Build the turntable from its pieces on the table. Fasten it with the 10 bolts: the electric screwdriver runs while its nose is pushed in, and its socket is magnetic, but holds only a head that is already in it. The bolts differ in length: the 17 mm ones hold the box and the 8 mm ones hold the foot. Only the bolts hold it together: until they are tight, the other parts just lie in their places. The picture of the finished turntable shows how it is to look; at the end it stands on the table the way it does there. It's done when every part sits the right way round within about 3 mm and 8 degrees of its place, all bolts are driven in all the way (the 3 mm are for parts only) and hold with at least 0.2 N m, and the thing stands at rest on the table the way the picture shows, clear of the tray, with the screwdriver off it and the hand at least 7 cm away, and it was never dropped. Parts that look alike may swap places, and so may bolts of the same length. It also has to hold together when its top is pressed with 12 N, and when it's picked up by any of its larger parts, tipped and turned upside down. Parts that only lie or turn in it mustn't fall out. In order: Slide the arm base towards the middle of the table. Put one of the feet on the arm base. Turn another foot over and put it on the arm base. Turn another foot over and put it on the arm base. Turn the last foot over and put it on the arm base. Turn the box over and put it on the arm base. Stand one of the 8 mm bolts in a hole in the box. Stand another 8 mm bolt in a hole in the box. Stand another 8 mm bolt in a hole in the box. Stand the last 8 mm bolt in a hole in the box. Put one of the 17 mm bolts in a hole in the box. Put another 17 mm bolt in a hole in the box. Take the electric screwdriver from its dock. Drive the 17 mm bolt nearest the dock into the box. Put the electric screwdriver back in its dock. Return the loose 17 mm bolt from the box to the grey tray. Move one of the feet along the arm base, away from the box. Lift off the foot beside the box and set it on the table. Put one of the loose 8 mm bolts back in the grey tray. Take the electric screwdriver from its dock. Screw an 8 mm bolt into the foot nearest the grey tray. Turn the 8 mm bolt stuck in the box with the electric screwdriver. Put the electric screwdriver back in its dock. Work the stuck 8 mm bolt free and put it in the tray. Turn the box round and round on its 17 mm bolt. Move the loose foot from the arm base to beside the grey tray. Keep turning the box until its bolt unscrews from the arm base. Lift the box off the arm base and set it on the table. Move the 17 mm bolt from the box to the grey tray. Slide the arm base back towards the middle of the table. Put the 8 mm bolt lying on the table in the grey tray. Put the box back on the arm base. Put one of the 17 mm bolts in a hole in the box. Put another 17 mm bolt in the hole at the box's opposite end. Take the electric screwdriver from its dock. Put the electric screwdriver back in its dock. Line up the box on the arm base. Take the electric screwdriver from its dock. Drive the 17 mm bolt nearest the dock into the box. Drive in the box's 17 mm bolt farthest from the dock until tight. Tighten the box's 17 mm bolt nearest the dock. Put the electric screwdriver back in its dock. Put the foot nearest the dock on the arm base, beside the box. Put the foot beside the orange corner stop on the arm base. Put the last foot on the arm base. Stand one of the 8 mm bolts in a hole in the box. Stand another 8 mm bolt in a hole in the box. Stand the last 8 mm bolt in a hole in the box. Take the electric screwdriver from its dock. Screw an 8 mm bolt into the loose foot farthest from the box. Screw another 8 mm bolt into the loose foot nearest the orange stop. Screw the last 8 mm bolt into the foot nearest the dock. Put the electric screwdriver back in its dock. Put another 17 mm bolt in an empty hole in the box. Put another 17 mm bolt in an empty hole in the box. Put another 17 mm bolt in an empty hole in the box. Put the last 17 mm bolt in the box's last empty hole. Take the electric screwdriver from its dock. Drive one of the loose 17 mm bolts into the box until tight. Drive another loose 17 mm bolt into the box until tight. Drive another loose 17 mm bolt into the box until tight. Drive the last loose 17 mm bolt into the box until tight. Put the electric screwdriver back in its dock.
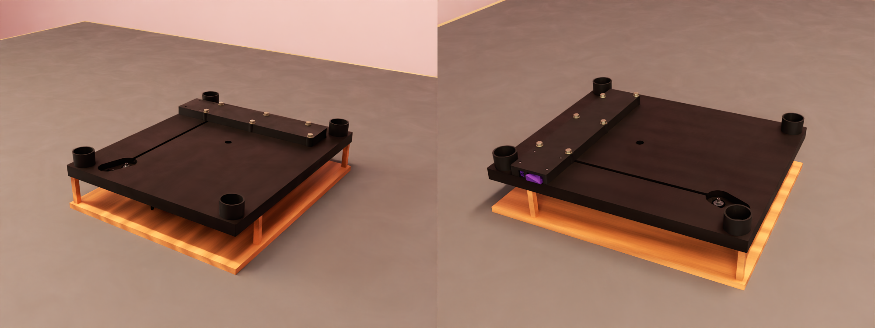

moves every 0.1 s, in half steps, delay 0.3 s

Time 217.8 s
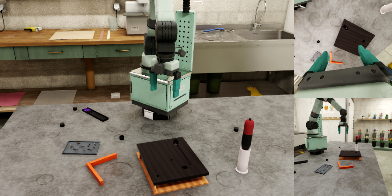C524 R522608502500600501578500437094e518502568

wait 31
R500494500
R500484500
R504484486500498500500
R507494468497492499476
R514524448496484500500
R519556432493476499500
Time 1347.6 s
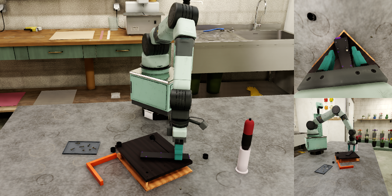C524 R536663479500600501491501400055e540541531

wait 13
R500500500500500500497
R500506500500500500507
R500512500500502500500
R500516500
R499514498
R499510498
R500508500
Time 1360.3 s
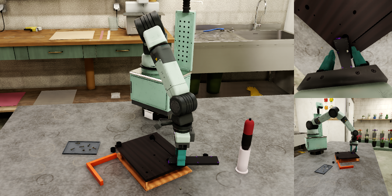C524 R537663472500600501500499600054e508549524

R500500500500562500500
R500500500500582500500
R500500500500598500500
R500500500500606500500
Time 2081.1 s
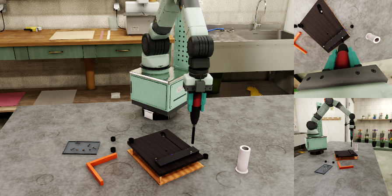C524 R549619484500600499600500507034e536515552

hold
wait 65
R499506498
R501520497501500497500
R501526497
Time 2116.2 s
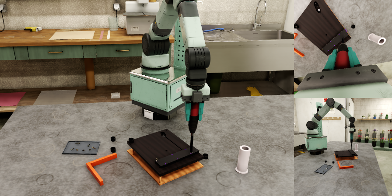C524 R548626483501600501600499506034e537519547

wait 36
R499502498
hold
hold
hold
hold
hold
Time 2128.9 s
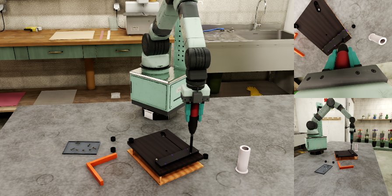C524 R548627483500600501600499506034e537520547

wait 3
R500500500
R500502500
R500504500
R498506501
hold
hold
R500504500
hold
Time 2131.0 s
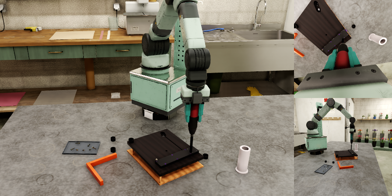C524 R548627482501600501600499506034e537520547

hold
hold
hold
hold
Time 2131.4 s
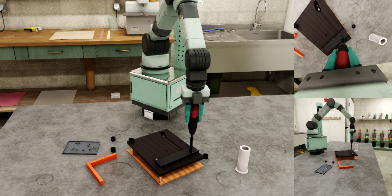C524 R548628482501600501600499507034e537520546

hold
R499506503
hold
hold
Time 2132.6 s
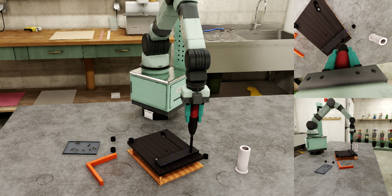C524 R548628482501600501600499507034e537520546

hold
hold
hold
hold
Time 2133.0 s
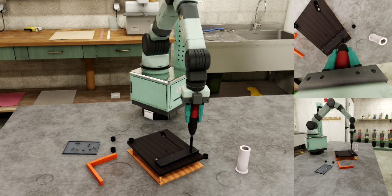C524 R548628482501600501600499507034e537520546

hold
Re454500487
hold
hold
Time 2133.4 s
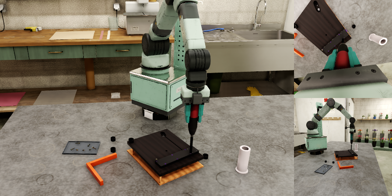C524 R548628482501600501600499506034e537520546

hold
hold
hold
R500498500
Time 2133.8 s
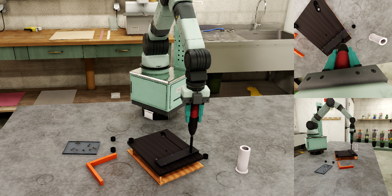C524 R548628483500600501600500506034e531520545

R499496498
R499496498500496500500
R499494498
R500482500500496500500
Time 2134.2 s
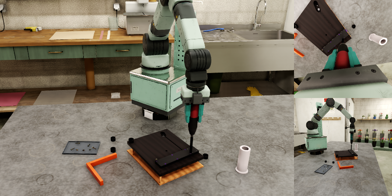C524 R548628482500600501600500507034e531520545

R500474500
R500480500
hold
hold
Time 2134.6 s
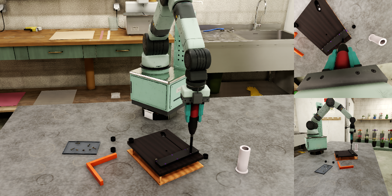C524 R548626482501600501600499509034e530519546

hold
hold
hold
hold
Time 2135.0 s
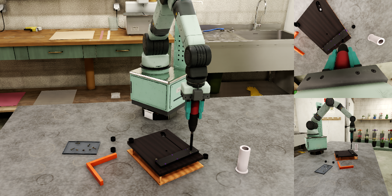C524 R548625482501600501600499509034e530519546

hold
hold
hold
hold
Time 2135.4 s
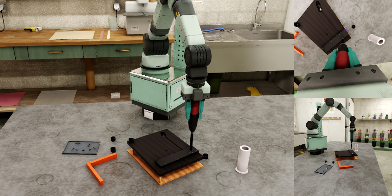C524 R548625482501600501600499509034e530519546

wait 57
R500496500
R500490500
R499484498
R487480489
R469480478
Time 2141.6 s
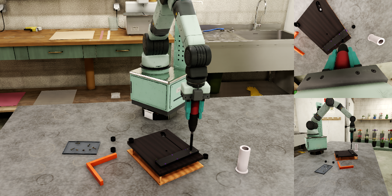C524 R548624482501600501600499509034e530518546

R448490460498502501500
R431504447
R423510440498502501500
R421512441498502501500
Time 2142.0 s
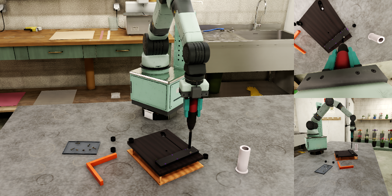C524 R544621479501600501600499509034e527519545

R429516448497502502500
R443524456
R465528471498502501500
R483528486
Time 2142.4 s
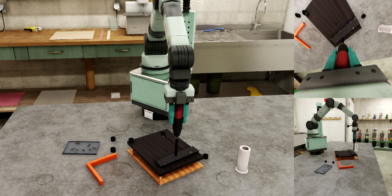C524 R529623467500600500600500507034e521526538

R495518496
hold
hold
hold
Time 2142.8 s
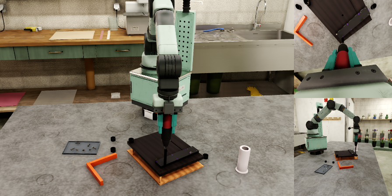C524 R522629462499600499600501506034e519530534

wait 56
R499498503
hold
R499498503
R497498504
R497498504
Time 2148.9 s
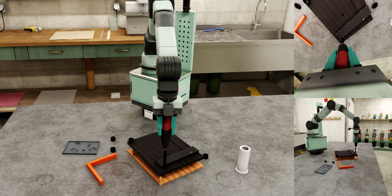C524 R522630463499600499600501506034e518530534

R497498504
R497498504
hold
hold
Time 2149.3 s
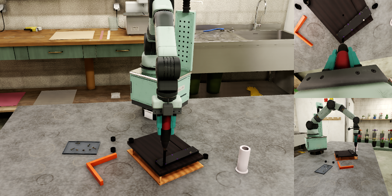C524 R522630463499600499600501506034e518530535

hold
hold
hold
hold
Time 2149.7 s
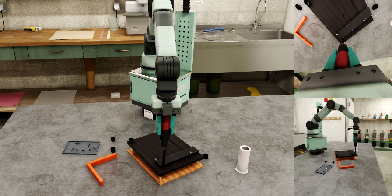C524 R521630464499600499600501506034e518529535

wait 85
R502494499
R503490496
R503482496
R500476500
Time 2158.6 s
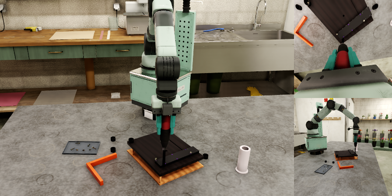C524 R521629463499600499600501506034e518529535

R492470509
R482470521
R470480536
R465494540
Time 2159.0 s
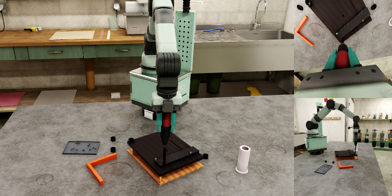C524 R521625464499600499600501506034e518527536

R472508532
R486514520
R493510508
hold
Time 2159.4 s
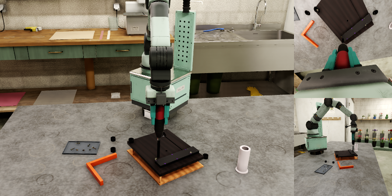C524 R515624471499600499600501506034e515522541

hold
hold
hold
hold
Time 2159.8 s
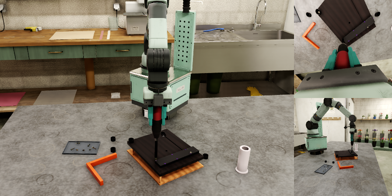C524 R514625472499600499600501506034e514522541

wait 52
R500500500
R500502500
R500504500
R500504500
R500502500
R500500500
hold
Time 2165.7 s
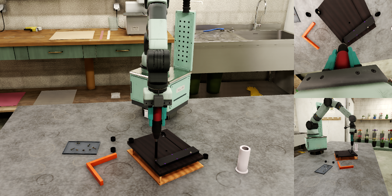C524 R514626472499600499600501506034e514522541

hold
hold
hold
hold
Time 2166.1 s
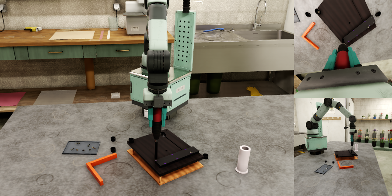C524 R514627472499600499600501506034e514523541

hold
hold
hold
hold
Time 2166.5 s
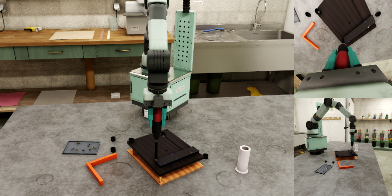C524 R514627472499600499600501506034e514522541

hold
hold
hold
hold
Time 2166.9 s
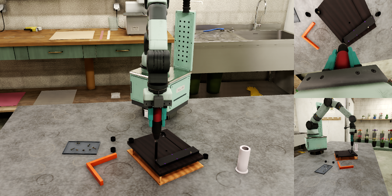C524 R514627472499600499600501506034e514522541

hold
hold
hold
hold
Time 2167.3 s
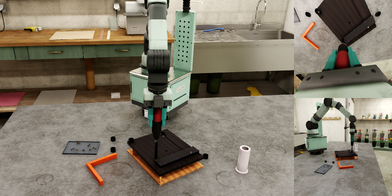C524 R514627472499600499600501506034e514522541

hold
hold
hold
hold
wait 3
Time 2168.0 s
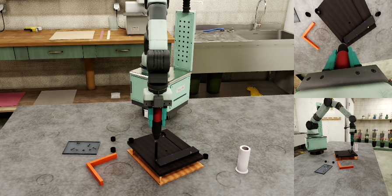C524 R514627472499600499600501506034e514522541

hold
hold
hold
hold
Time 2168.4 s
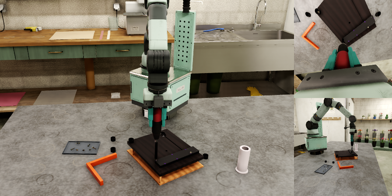C524 R514627472499600499600501506034e514522541

hold
hold
hold
hold
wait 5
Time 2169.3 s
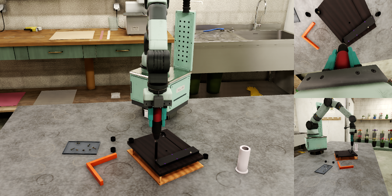C524 R514627472499600499600501506034e514522541

hold
hold
hold
hold
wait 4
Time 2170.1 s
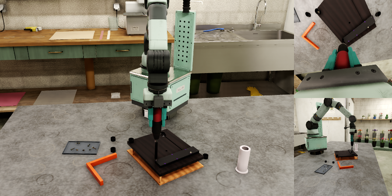C524 R514627472499600499600501506034e514522541

hold
hold
hold
hold
hold
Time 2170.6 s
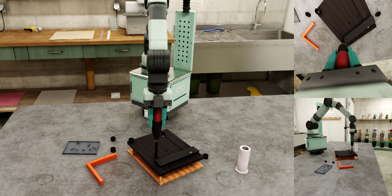C524 R514627472499600499600501506034e514522541

hold
hold
hold
hold
hold
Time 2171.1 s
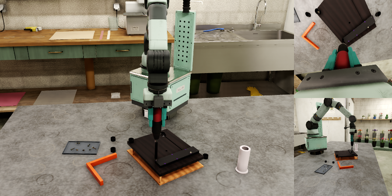C524 R514627472499600499600501506034e514522541

hold
hold
hold
hold
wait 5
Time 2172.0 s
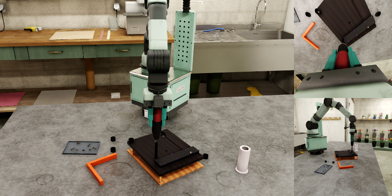C524 R514627472499600499600501506034e514522541

hold
hold
hold
hold
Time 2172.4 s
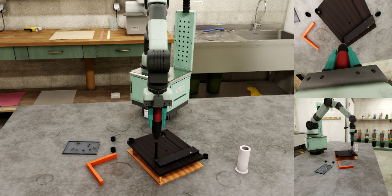C524 R514627472499600499600501506034e514522541

hold
hold
hold
R500500500
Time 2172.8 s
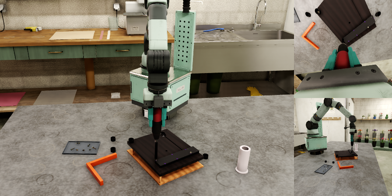C524 R514627472499600499600501506034e514522541

R500502500
hold
hold
hold
